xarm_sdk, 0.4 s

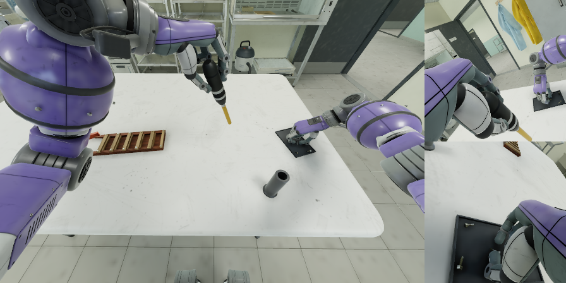R 569 -361 761, -1 3 -100, 15 99 3, 5, tips 18 32 106, 18 62 108, 6 43 74, -10 41 66. L 478 -5 1089, 20 -39 -90, -53 73 -43, 22, tips 15 -25 124, 23 -62 125, 5 -61 126, -10 -43 56. Base. Head 0 50. Camera 183 0 1235, 64 0 -77, 0 -100 0
right.set_servo_cartesian([569.3, -360.6, 760.6, 178.1, -0.6, 171.2])
right.set_gripper_position(47)
right.move_thumb(17.5, 32.2, 105.8)
right.move_index(18.1, 61.8, 107.7)
right.move_middle(6.0, 43.2, 74.1)
right.move_ring(-9.6, 40.7, 65.7)
left.set_servo_cartesian([477.8, -5.3, 1088.6, -154.2, -3.5, -145.5])
left.set_gripper_position(194)
left.move_thumb(15.1, -24.7, 124.5)
left.move_index(23.5, -62.4, 125.0)
left.move_middle(5.5, -60.9, 125.6)
left.move_ring(-9.8, -43.1, 55.6)
base.move(0.0, 0.0, 0.0)
head.move(0.0, 50.0)

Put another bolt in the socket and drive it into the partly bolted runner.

right.set_servo_cartesian([569.5, -360.6, 773.6, 178.1, -0.6, 171.2])
right.move_thumb(17.6, 32.1, 105.9)
right.move_index(18.7, 62.0, 107.7)
right.move_middle(5.8, 43.7, 73.6)
right.move_ring(-9.5, 40.6, 65.8)
left.set_servo_cartesian([461.8, 12.1, 1090.6, -154.0, -3.1, -145.5])
left.set_gripper_position(60)
left.move_thumb(16.1, -46.7, 117.5)
left.move_index(21.8, -53.4, 122.1)
left.move_middle(6.3, -50.8, 121.4)
left.move_ring(-9.8, -43.1, 55.7)
base.move(0.0, 0.2, 0.0)
